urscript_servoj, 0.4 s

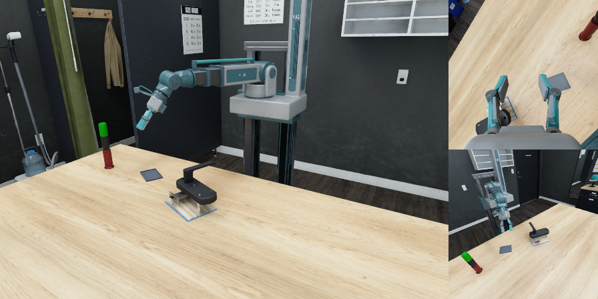R joints 15 92 59 53 -9 -54 -138, 732 -207 1022, 57 -28 -78, -71 -64 -29, 58. Torso joints 690. Base. Camera 1584 741 1378, -79 -50 -35, -53 85 -2
servoj([0.2550, 1.6028, 0.059, 0.053, -0.1544, -0.9400, -2.4109])
rq_move(100)
set_torso([0.690])
set_base([0.000, 0.000, 0.0000])

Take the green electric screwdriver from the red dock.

servoj([0.4437, 1.6640, 0.101, 0.096, -0.0044, -1.2565, -2.5019])
